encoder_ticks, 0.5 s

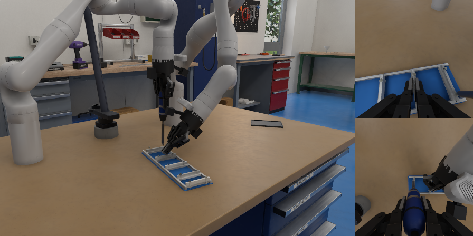R joints 102 50 83 95 -50 81 -117, 303 65 192, 0 0 -100, 97 -24 0, 30. L joints 3 49 -18 112 -50 38 -39, 379 24 49, -27 -61 -74, -92 40 0, 4. Camera 1093 -584 408, -71 65 -26, 67 74 1
3211,2617,2993,3128,1476,2974,720,30,2088,2607,1838,3320,1484,2475,1609,4

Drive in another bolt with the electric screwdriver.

3210,2622,2986,3138,1469,2963,726,0,2087,2608,1837,3320,1484,2475,1610,7
